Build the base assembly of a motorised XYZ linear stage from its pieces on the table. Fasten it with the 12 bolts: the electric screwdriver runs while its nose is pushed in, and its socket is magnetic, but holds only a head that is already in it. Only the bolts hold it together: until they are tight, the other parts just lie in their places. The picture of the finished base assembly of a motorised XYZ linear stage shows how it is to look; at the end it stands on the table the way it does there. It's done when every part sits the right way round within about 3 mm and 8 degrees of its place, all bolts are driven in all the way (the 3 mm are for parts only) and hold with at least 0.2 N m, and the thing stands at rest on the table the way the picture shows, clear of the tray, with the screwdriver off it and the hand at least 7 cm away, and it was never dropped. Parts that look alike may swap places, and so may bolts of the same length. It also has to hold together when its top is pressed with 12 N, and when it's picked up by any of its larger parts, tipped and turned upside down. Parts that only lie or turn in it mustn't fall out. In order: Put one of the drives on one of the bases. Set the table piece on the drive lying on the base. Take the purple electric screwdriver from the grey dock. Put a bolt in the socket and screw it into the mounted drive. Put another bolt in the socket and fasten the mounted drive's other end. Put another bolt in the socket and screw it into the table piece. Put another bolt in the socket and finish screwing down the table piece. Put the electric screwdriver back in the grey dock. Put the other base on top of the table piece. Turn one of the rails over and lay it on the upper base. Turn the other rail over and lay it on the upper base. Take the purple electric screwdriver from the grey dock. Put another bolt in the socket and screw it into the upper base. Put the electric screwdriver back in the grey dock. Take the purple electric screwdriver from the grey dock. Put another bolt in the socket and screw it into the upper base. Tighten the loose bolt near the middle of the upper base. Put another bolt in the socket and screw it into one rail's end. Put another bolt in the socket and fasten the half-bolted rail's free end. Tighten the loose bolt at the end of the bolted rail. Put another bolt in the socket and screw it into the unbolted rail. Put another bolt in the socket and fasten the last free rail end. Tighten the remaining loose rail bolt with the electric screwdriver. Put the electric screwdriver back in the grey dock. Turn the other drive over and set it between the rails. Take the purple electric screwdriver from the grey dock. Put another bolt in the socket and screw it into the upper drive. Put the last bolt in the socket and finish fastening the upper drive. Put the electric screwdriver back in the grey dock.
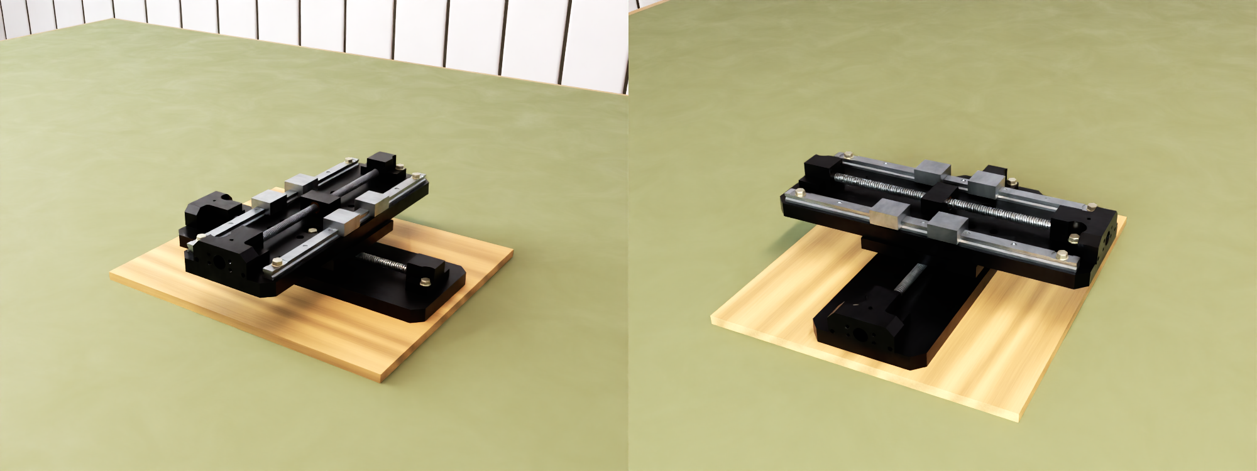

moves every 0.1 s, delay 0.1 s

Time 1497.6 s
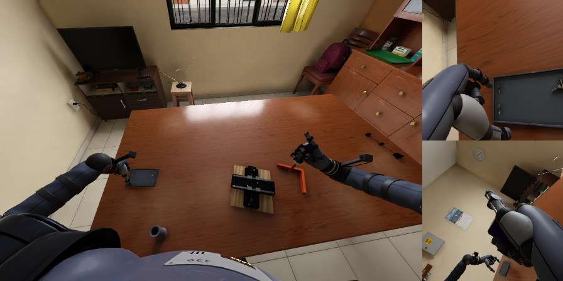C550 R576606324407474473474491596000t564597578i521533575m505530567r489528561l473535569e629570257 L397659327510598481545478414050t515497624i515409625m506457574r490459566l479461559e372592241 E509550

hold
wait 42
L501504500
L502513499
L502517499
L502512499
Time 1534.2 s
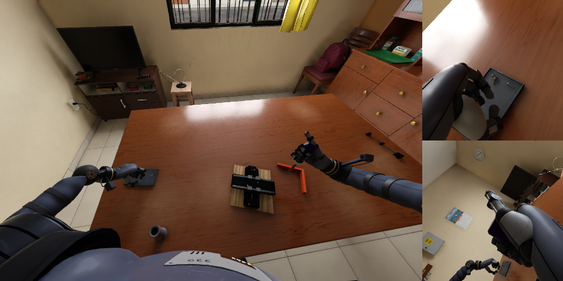C550 R576605324407474473474491596000t564597578i521533575m505530567r489528561l473535569e629569258 L410663321516598490454499411003t518466607i518440608m506457574r490460566l479460559e373592232 E509550

L494501502500472500500
L493501503500472500500
L492501504500471501500
L492501505500471501500e541536486
L491501506500472501500
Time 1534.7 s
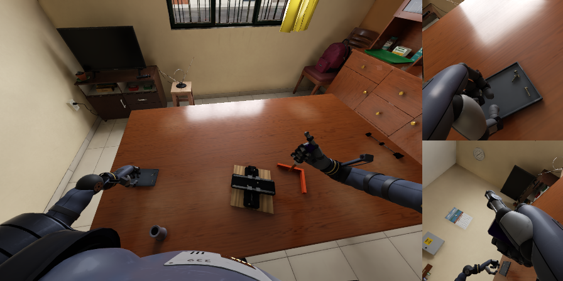C550 R576605324407474473474491596000t564597578i521533575m505530567r489528561l473535569e629569258 L407663323519598500505499400003t518466607i518440608m506457574r490460566l479460559e386605220 E509550

L490502508500472500500
L489503510500472500500
L489503511500472501500
L489503510500474501500
L490503510500477501500
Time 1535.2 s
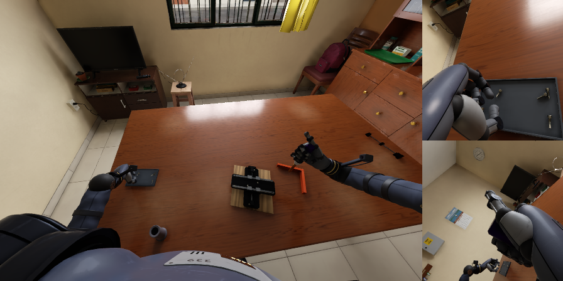C550 R576605324407474473474491596000t564597578i521533575m505530567r489528561l473535569e629569258 L402664328516598510554500416003t518466607i518440608m506457574r490460566l479460559e407622221 E509550

L493502508500482501500
L495501505500488500500
hold
L499500501500498500500
hold
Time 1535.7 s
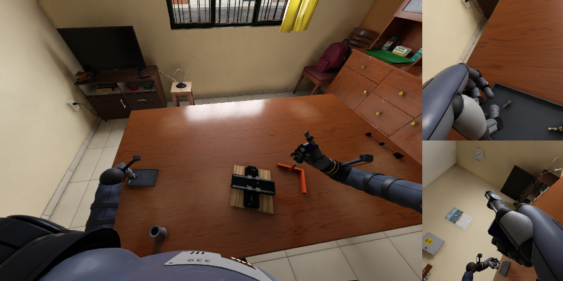C550 R576605324407474473474491596000t564597578i521533575m505530567r489528561l473535569e629569258 L398665331513598514575500434003t518466607i518440608m506457574r490460566l479460559e418628228 E509550

hold
hold
hold
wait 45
L501502500
L504509502500497500500
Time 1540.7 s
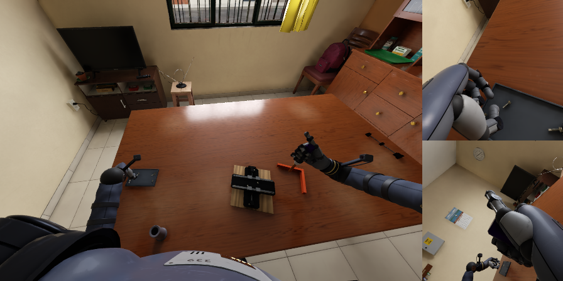C550 R576605324407474473474491596000t564597578i521533575m505530567r489528561l473535569e629569258 L398665332512598514576500435003t518466607i518440608m506457574r490460566l479460559e419628228 E509550

L506516505500495499500
L505515505500496499500e506503506
L503512503500498500500e498500502
L501510501
L500508500500499500500
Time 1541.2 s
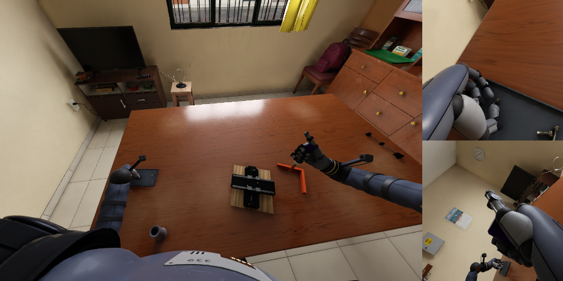C550 R576605324407474473474491596000t564597578i521533575m505530567r489528561l473535569e629569258 L400672333512598515579499439003t518466607i518440608m506457574r490460566l479460559e421629230 E509550

hold
hold
hold
hold
Li500501501
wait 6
Lt499501501
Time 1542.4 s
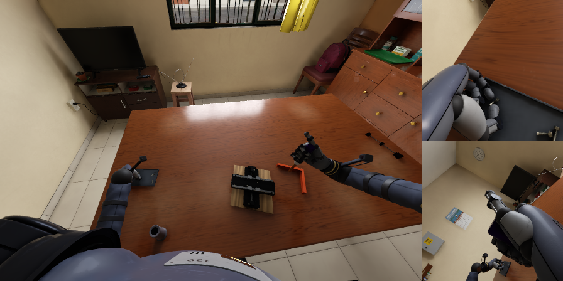C550 R576605324407474473474491596000t564597578i521533575m505530567r489528561l473535569e629569258 L400673334512598515580500440002t517466606i518441608m506457574r490460566l479460559e422630231 E509550

Li500500501
L500503499
L499503499
Li499499500
Lt500501500i500501500
Lt500498499i500503499m500500499
Lt501495498i501505498m500500497r500500497l500500498
L500504499t501494497i501506497
Lm500500497r500500497l501500497
Lt500498500m500500497r500500497
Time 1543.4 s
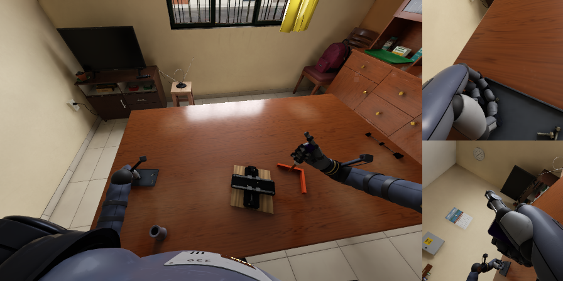C550 R576605324407474473474491596000t564597578i521533575m505530567r489528561l473535569e629569258 L400673334512598515580500440000t518461604i519446605m506457571r490460563l479460557e422629230 E509550

Lt500501502i500499502m500500497l501500498
L500503500t499502502m500500497r500500497l500500498
Lm500499498r500499498
Lm500499500r500499500l500499500
Lt499501501m500500502l500500501
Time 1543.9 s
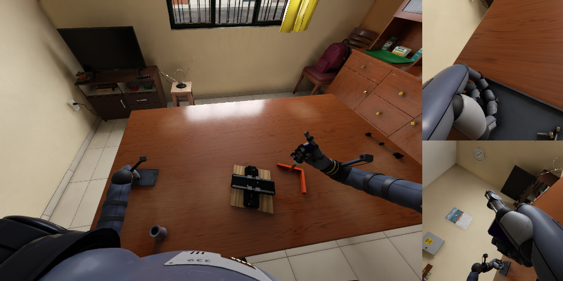C550 R576605324407474473474491596000t564597578i521533575m505530567r489528561l473535569e629569258 L400673334512598515580500440000t518461604i520446606m506456567r490460560l479460554e422630231 E509550

Lt500500501i500500501m500500501
Lt500499500i500501500r500499500
Lt500497499i500503499m500499498r500499498l500499498
Lm500500497r500499497
Lt500496499
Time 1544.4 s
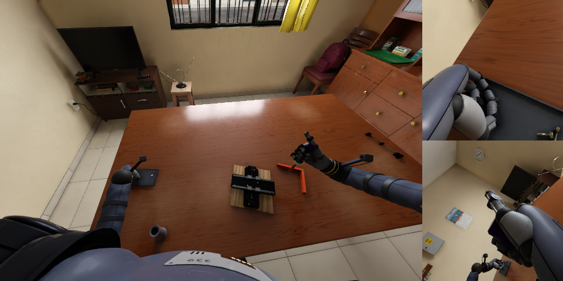C550 R576605324407474473474491596000t564597578i521533575m505530567r489528561l473535569e629569258 L400673334512598515580500440000t518461604i519447606m506456568r490458560l479460555e422630231 E509550

Lm500500497r500499497l500499498
hold
Lm500499498l500499498
Li501504499
hold
hold
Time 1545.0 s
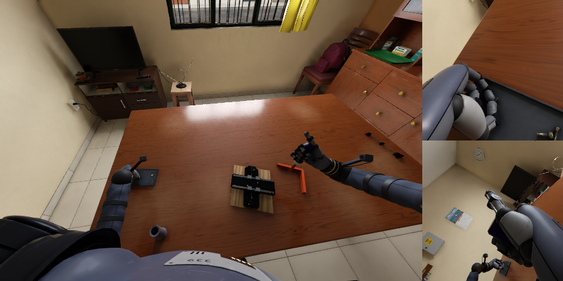C550 R576605324407474473474491596000t564597578i521533575m505530567r489528561l473535569e629569258 L400673334512598515580500440000t518460604i519447606m506455563r490457556l478458551e422630231 E509550

hold
hold
hold
Le550512510
hold
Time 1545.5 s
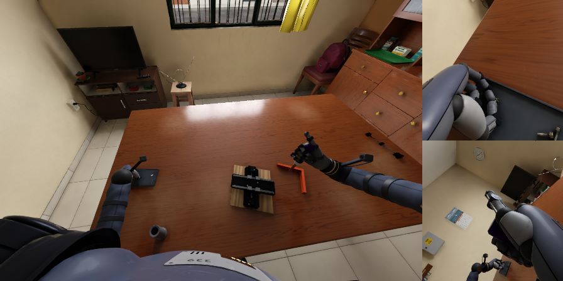C550 R576605324407474473474491596000t564597578i521533575m505530567r489528561l473535569e629569258 L399673334512598515580500440000t518461605i520447606m506455563r490457556l478458551e422630231 E509550

L503503499
L501500499e495499498
L500496499e490498497
L499491499t500495498i500504498e488497497
L500489499e488497498
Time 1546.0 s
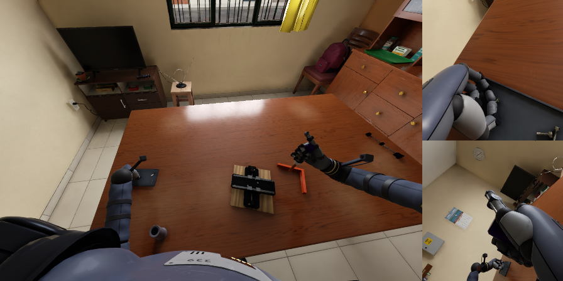C550 R576605324407474473474491596000t564597578i521533575m505530567r489528561l473535569e630569258 L400672334512598515580499440000t518460605i520447607m506455563r490457556l478458551e432632233 E509550

L501492500e488498498
L500495500i501505497
hold
hold
hold
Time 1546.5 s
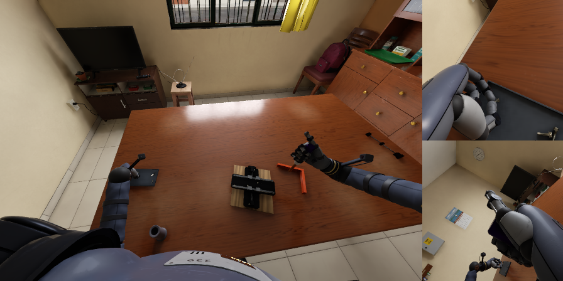C550 R576605324407474473474491596000t564597578i521533575m505530567r489528561l473535569e629569258 L400669333512598515580499440000t517460605i519447607m506455563r490457556l478458551e428631232 E509550

L500500500
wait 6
Lt501496498
hold
hold
hold
hold
hold
R498499499 L500498500e494498499
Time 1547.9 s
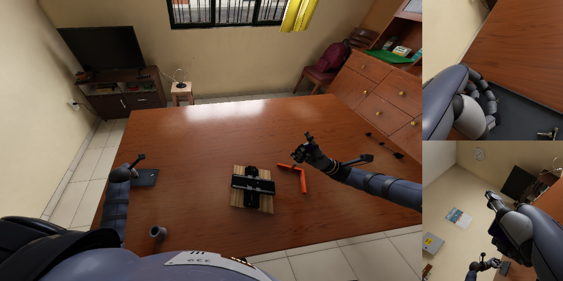C550 R576605324407474473474491596000t564597578i521533575m505530567r489528561l473535569e629569258 L400669333512598515580499440000t517460605i519447607m506455563r490457556l478458551e428631232 E509550

R496499499501499500500 L500495500
R491500497502498500500 L501492498500501499500e487496496
R485500494502497501500 L504492497501503498500e484495492
R480500492503496502500 L506492496502506498500
R477499491504496502500 L509491495503507497500
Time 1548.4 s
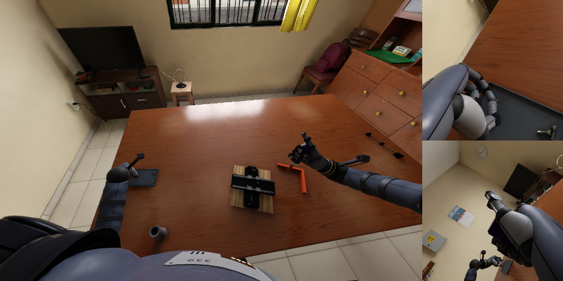C550 R572605323408473470472489595000t564597578i521533575m505530567r489528561l473535569e629569258 L401666333513598515579499438000t517460605i519447607m506455563r490457556l478458551e423630230 E509550

R475499490504496502500 L511490494504508496500
R475499490504495501500 L513489494504509495500
R475500490504495501500 L513489494504510495500
R474500490504496502500 L513490494504510495500
R474500489504496502500 L513491494504510495500
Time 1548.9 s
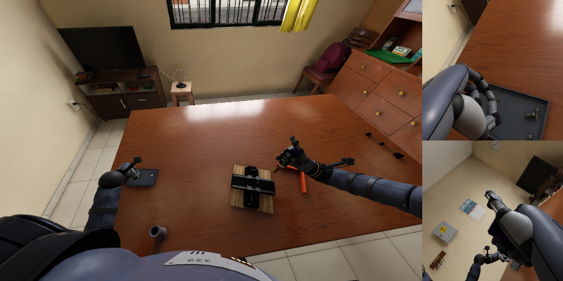C550 R561605318412472461465482592000t564597578i521533575m505530567r489528561l473535569e627572261 L407662331522596518569498428000t517460605i519447607m506455563r490457556l478458551e418627223 E509550

R475500490505495502500 L513492493504510494500
R475500491504495502500 L513493493503509494500
R474500491504495502500e492505512 L513493494503509495500e484490490
R474500490504496503500 L513494495503510495500
R475499490504496503500 L513496494503510494500
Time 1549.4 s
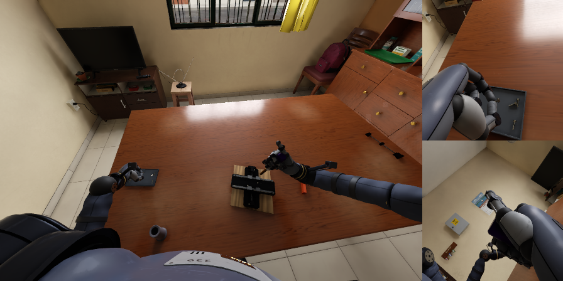C550 R548606312417471452459474587000t564597578i521533575m505530567r489528561l473535569e623575265 L415657327534592520555497417000t517460605i519447607m506455563r490457556l478458551e412622216 E509550

R475500490504496502500 L513496494503510493500
R474500490504495502500 L513497494503510494500
R474500490504495502500 L513498494502509494500
R475499490504496503500 L514499494502509494500
R475499490503496503500 L514499494502510494500
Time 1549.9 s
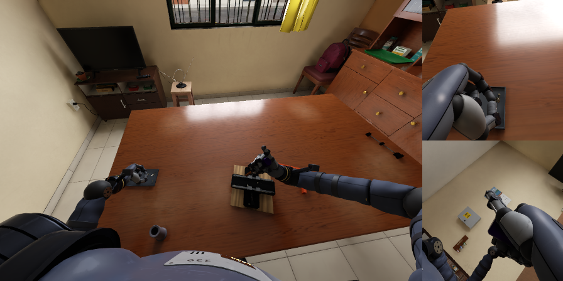C550 R533606306424470442453464581000t564597578i521533575m505530567r489528561l473535569e618580271 L423654324548586517537497407000t517460605i519447607m506455563r490457556l478458551e404617213 E509550

R475499490503495503500 L513499493502510494500
R475499491504495503500e485507514 L513498493501510493500
R474500491504496503500 L514499494501510493500
R474500491504496503500 L514500495501509494500
R474500490503495503500 L513500495501509494500t501496499
